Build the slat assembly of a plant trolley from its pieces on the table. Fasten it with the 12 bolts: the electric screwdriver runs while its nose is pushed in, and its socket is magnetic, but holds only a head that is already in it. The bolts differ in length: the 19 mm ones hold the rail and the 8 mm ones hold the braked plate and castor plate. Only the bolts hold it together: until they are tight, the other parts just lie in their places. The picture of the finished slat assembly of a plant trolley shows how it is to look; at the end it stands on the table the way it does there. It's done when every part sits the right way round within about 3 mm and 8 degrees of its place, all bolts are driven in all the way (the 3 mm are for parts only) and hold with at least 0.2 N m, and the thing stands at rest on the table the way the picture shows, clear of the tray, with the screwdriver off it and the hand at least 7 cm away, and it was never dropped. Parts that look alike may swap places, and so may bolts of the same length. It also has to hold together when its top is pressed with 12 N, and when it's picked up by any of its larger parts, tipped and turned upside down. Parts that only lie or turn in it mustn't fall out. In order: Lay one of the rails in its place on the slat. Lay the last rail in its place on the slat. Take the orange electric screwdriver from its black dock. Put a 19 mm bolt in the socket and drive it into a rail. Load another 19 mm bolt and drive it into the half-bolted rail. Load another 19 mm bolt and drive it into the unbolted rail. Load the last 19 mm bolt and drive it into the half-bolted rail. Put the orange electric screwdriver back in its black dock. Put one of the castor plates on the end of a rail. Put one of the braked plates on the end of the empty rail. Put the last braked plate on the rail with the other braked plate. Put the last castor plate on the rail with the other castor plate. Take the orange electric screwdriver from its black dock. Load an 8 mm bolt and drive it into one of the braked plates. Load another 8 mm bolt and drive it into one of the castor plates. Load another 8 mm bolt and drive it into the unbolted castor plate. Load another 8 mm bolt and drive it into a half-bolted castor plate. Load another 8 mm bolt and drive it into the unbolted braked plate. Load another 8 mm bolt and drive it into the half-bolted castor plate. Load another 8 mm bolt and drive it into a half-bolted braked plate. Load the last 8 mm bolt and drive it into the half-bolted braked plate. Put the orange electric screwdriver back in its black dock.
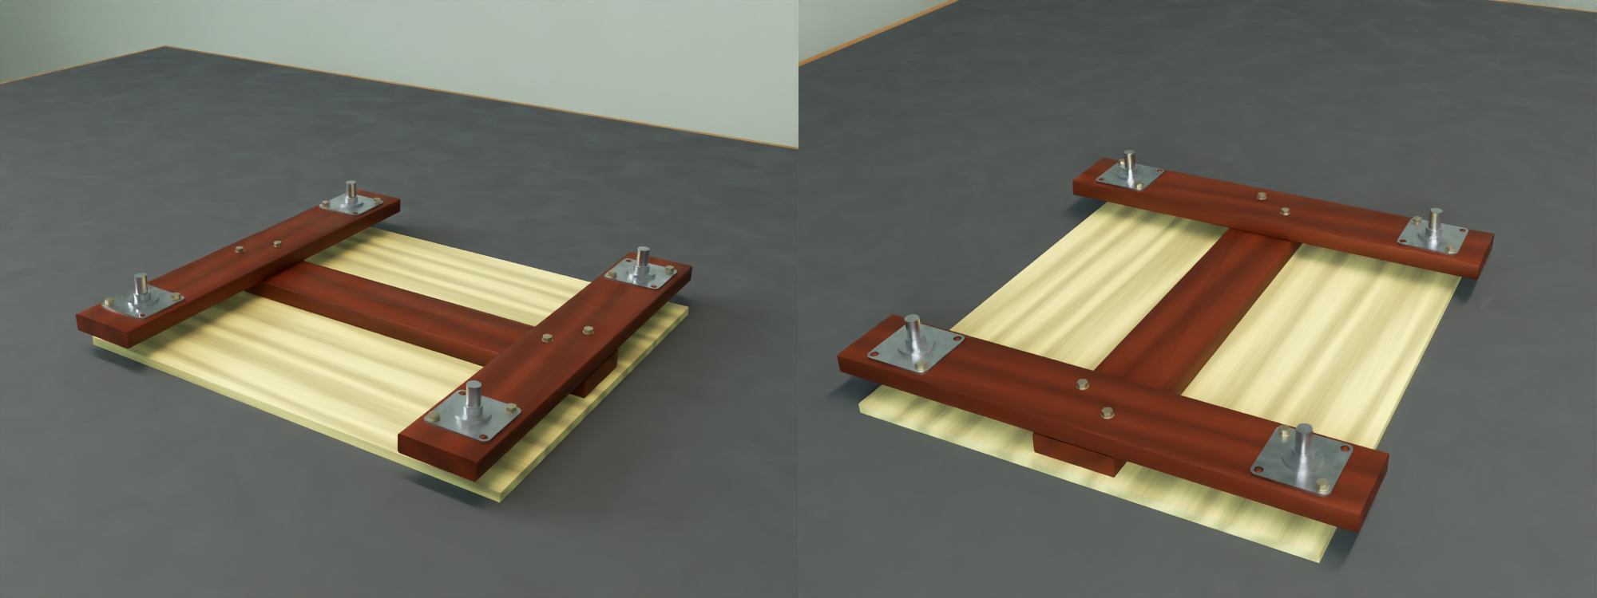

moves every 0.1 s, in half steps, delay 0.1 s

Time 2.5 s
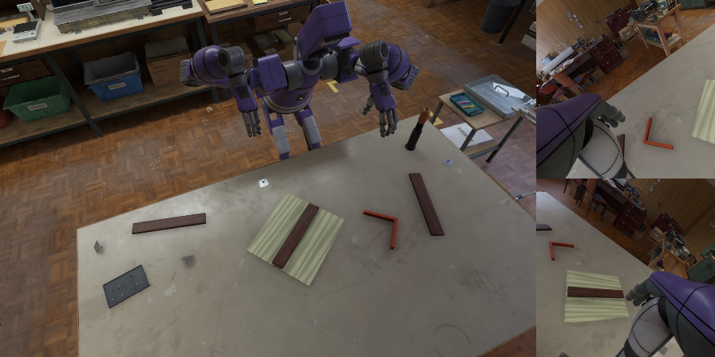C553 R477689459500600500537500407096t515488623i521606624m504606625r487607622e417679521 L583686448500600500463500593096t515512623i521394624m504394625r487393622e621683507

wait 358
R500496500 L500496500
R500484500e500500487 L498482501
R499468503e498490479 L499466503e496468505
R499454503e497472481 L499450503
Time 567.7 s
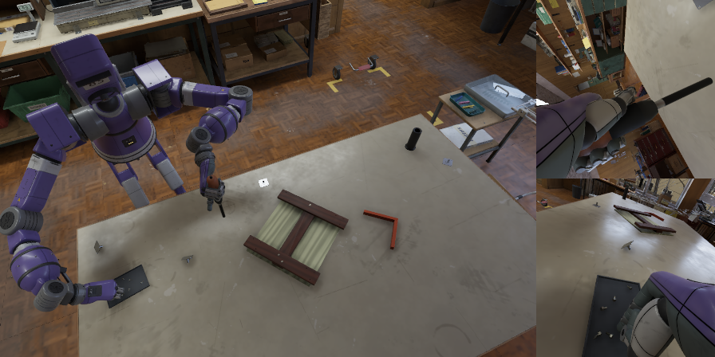C553 R351776340495597522598501519000t521544580i518548625m506544574r490540566e285718378 L461703385582534455551490585000t566404578i521470573m505474565r489475560e465693493

R500494500
R498488501
R497484499
R497484499
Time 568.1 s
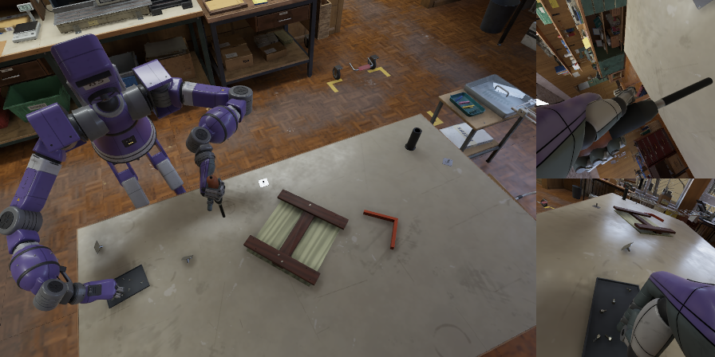C553 R351775340495597522598501519000t521544580i518548625m506544574r490540566e285718378 L461703385582534455551490585000t566404578i521470573m505474565r489475560e465693493

R499488494
R502492490
R510494484
R516490476
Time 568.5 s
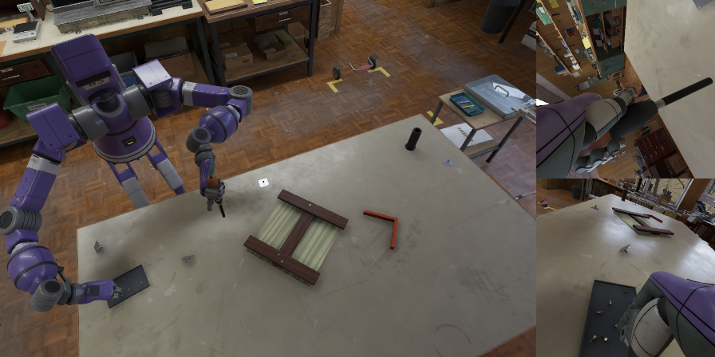C553 R351772339495597522598501518000t521544580i518548625m506544574r490540566e285717377 L461703385582534455551490585000t566404578i521470573m505474565r489475560e465693493

R519490472
R516490474
R512492480
R508496489
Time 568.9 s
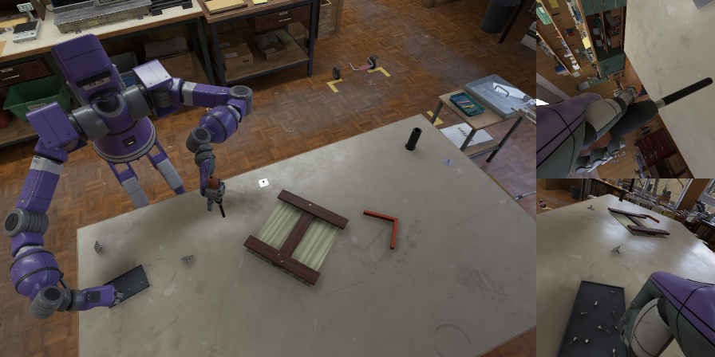C553 R355770333495597522598500519000t521544580i518548625m506544574r490540566e292716375 L461703385582534455551490585000t566404578i521470573m505474565r489475560e465693493

R504498495
hold
hold
hold
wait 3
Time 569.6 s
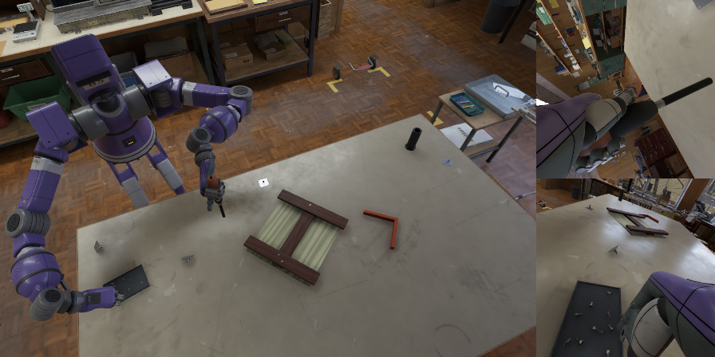C553 R356770332495597522598501519000t521544580i518548625m506544574r490540566e294716374 L461703385582534455551490585000t566404578i521470573m505474565r489475560e465693493

hold
Rt500500504i499505502
Rt499496522i498521504
Rt496476540i497541503
Rt495452538i498548499
Rt496449520i500540495
Rt498469504
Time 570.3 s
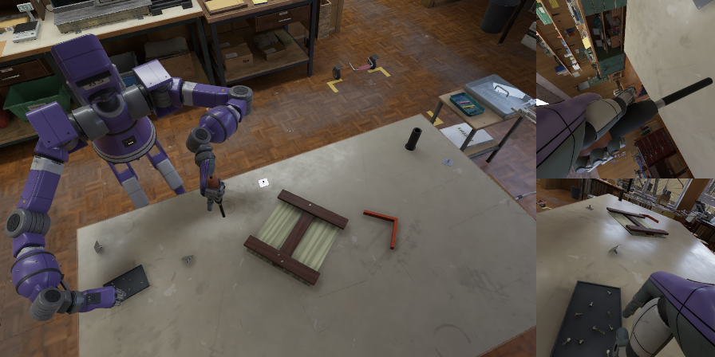C553 R356770332495597522598501519026t517523620i515584629m506544574r490540566e294716374 L461703385582534455551490585000t566404578i521470573m505474565r489475560e465693493

Rt499486498
Rt500494499
Rt500496499
hold
hold
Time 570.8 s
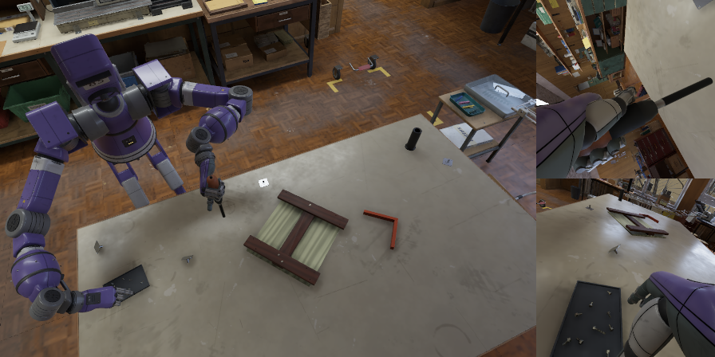C553 R356770332495597522598501519069t515489623i516602625m506544574r490540566e294716374 L461703385582534455551490585000t566404578i521470573m505474565r489475560e465693493

Rt500502501i499500500
Rt500511502i500494501
Rt500515501i500489500
Rt500514499i500489499
Rt500510494i500490493
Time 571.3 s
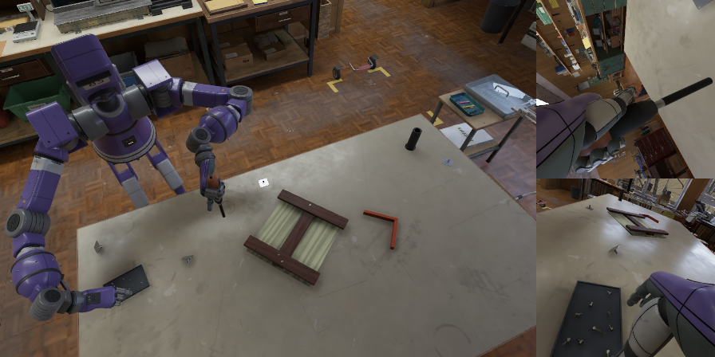C553 R356770332495597522598501519057t515497625i515595626m506544574r490540566e294716374 L461703385582534455551490585000t566404578i521470573m505474565r489475560e465693493

Rt500510488i500489485
Rt501510484i501489484
Rt501509488i501490489
Rt501511493i501490496
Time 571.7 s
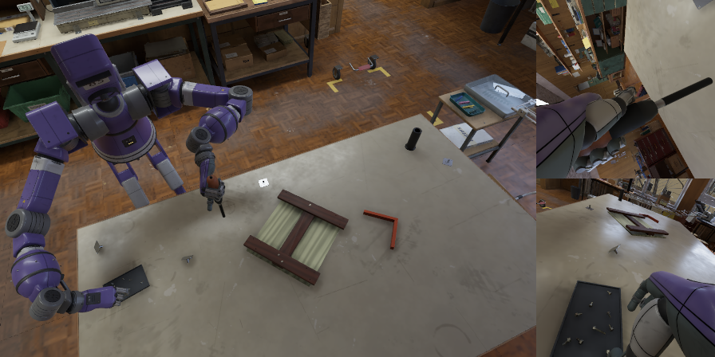C553 R356770332495597522598501519034t516512613i516579612m506544574r490540566e294716374 L461703385582534455551490585000t566404578i521470573m505474565r489475560e465693493

Rt500510497i501491499
Rt501511499i502488500
Rt501508500i501495500
Ri501495500
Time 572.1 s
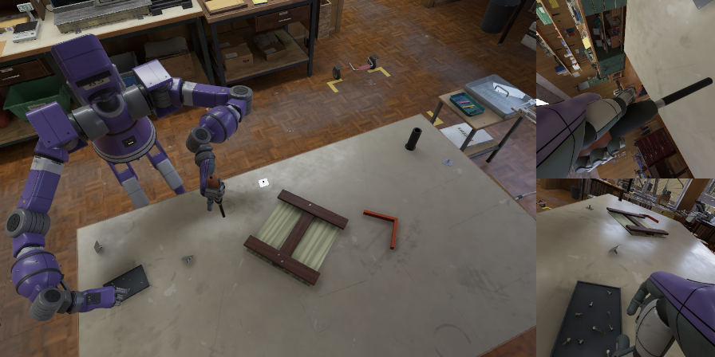C553 R356770332495597522598501519019t517523606i517569608m506544574r490540566e294716374 L461703385582534455551490585000t566404578i521470573m505474565r489475560e465693493

Rt500504500i500497500
Rt499496499i500497499
Rt499498498i500494498m500500498r500500499
Rt500502498i501493497m500500497r500500497
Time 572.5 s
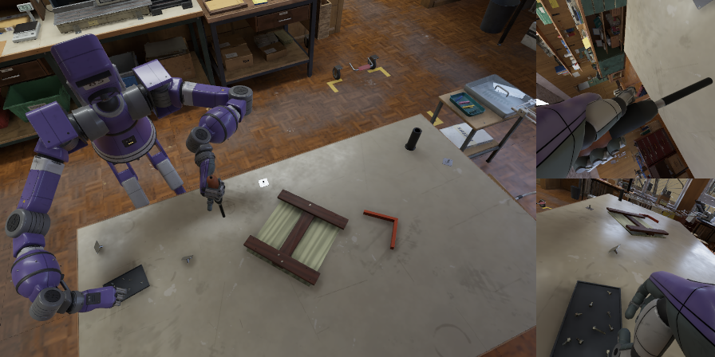C553 R356770332495597522598501519008t517530607i518562608m506544574r490540566e294716374 L461703385582534455551490585000t566404578i521470573m505474565r489475560e465693493

Rt501505498i501493497m500500497
Rt501505499m500500497r500500497
Rt500504499i500499500m500500497r500500497
Rt500500502i499506503m500500502r500500503
